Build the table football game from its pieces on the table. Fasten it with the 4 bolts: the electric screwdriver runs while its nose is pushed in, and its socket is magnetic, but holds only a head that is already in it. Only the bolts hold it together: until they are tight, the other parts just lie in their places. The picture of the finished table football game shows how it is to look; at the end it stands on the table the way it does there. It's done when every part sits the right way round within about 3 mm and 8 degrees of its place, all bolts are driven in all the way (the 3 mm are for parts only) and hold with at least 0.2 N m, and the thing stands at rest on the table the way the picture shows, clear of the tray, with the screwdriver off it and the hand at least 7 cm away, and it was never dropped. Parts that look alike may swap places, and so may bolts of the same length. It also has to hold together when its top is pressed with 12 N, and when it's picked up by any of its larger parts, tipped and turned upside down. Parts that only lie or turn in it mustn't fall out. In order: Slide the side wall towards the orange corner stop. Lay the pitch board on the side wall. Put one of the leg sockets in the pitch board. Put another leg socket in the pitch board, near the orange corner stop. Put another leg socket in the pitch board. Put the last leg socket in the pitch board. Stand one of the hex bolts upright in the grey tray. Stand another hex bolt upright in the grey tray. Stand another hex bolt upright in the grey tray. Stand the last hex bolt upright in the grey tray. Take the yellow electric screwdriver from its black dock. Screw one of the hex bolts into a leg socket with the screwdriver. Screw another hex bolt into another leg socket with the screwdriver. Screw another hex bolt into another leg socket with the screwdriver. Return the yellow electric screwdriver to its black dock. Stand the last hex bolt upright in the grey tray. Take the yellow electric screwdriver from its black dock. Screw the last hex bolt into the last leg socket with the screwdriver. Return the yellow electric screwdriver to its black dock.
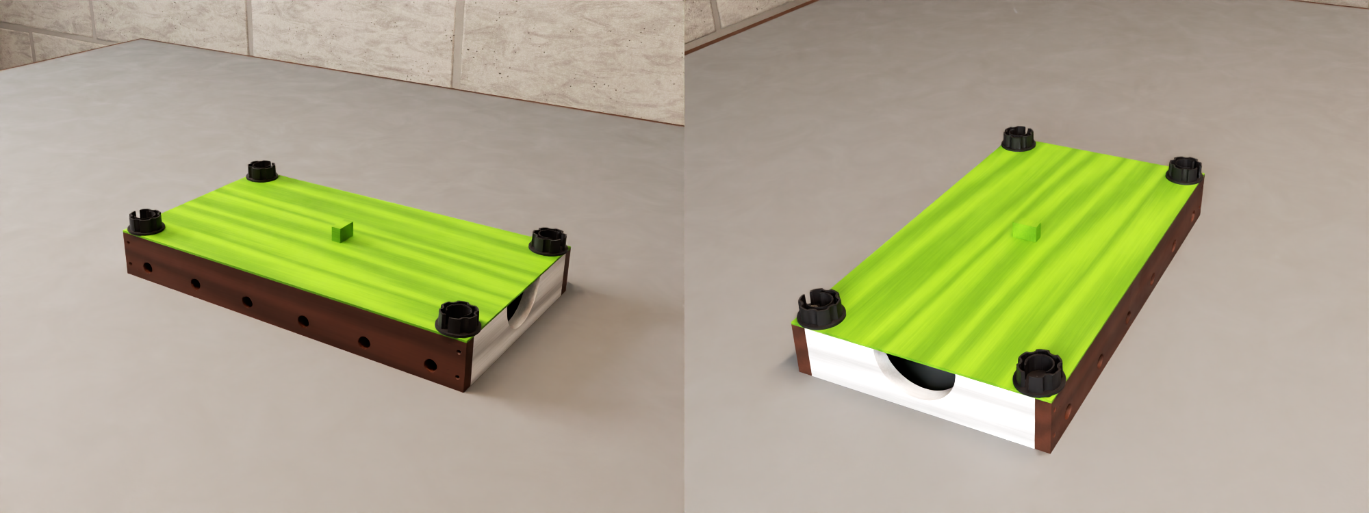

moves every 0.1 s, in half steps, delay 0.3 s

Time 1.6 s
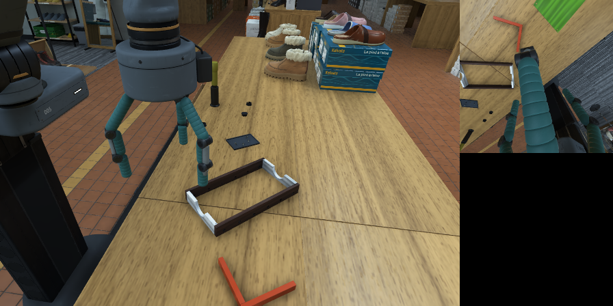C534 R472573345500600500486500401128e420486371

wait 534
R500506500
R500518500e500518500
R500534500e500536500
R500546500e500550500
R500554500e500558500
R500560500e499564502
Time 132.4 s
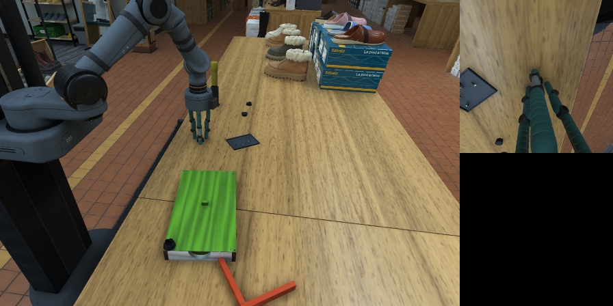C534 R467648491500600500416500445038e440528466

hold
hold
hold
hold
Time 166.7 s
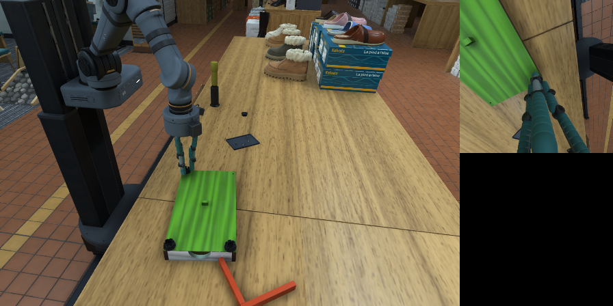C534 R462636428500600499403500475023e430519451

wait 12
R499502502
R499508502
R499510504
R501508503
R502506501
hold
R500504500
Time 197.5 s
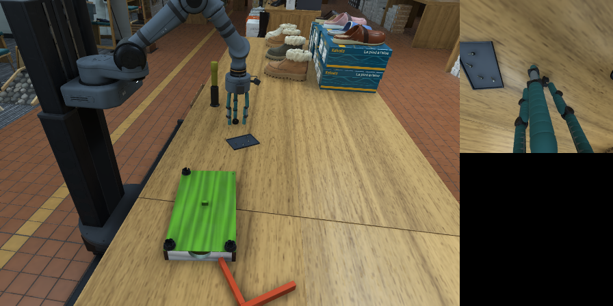C534 R503644523500600500408500539056e463527515

R501494490
R502492494
hold
hold
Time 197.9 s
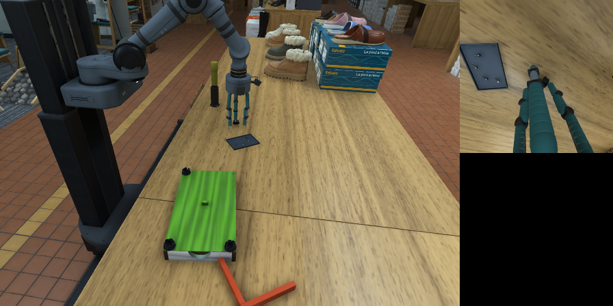C534 R503643520500600500408500539056e463527513

R500500500
hold
hold
hold
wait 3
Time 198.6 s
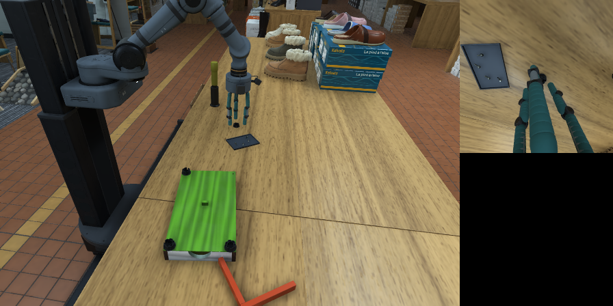C534 R503642520500600500408500539056e463526513

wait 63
R500500500500500500482
R501498504500506500500
R500498506500514500500
R500494513501526498500
R500490519501536498500
R501498517500530500500
R499510510500516500500
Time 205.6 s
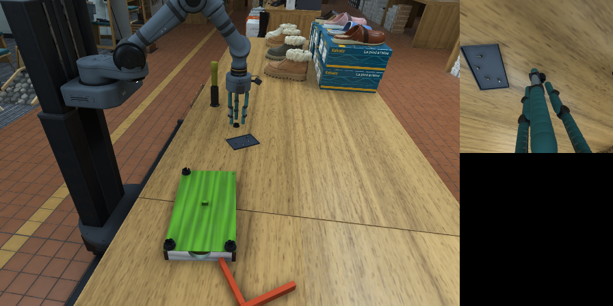C534 R504642521500600500410500543037e463526513

R499512502500506500500
hold
hold
hold
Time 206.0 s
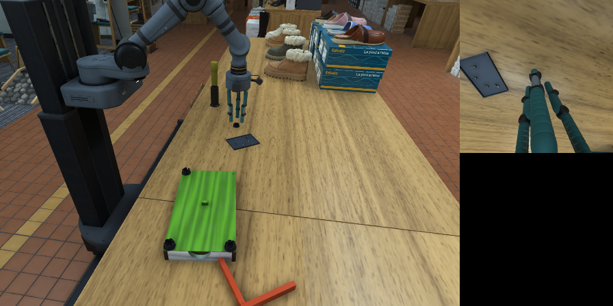C534 R504642524500600500420500560038e463526515

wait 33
R499504502
R499510502
R497516501
R497518501
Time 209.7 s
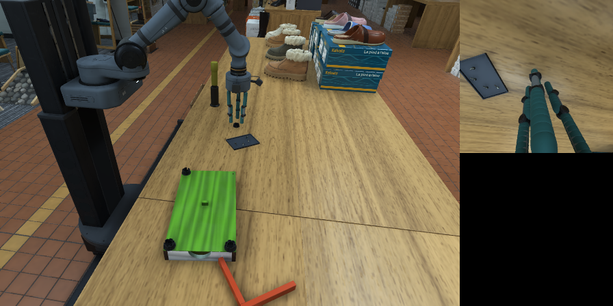C534 R503643523500600500421500561038e463526515

R500516500
R500514500
R500510500
hold
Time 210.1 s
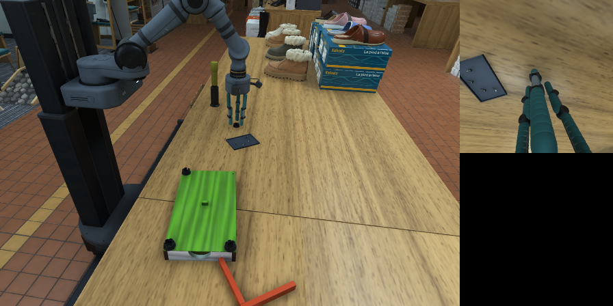C534 R503646524500600500421500561038e464528516

hold
R500500500500500500462
hold
hold
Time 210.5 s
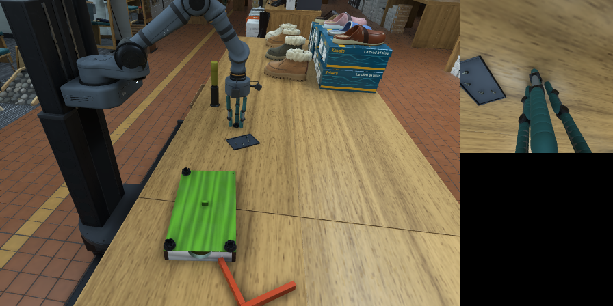C534 R503648524500600500421500561038e465529516

hold
hold
hold
hold
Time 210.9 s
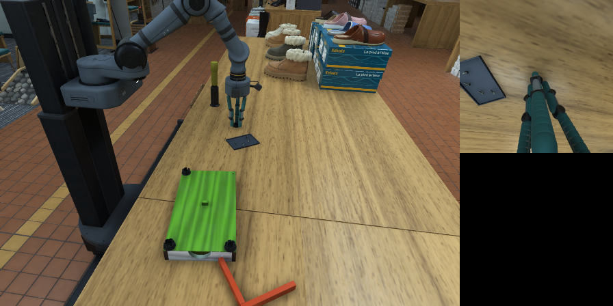C534 R503648524500600500421500561024e465529516

hold
hold
hold
hold
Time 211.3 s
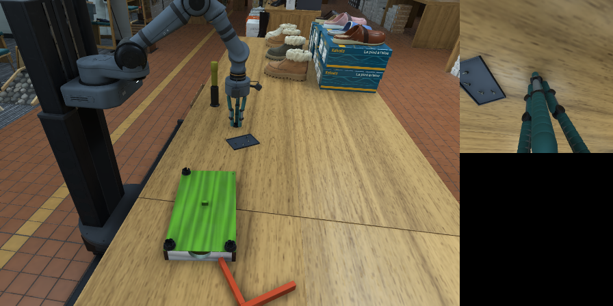C534 R503648524500600500421500561023e465529516

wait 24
R500498500
R500488500
R499474497500498500500
R498458480500490500500
R498450460500480500500
R497460436500472500500
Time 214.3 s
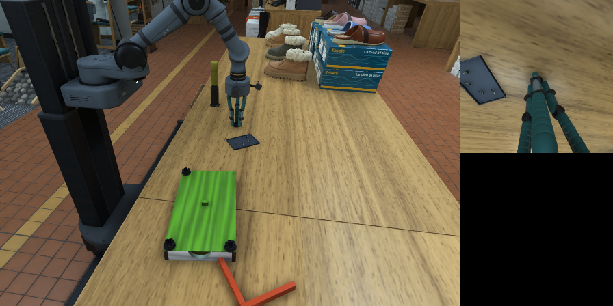C534 R503647524500600500421500561023e465528516

R498478420499466502500
R498488413499464502500
R496490413499462502500
R493490410500462500500
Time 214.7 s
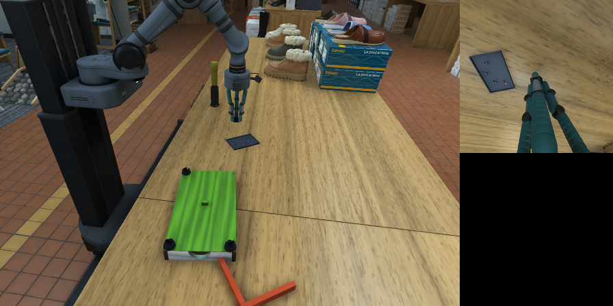C534 R503638516501600500413501549023e460523510

R493490408500462500500
R496492406500462500500
R499494410498462499500
R498494411497462501500
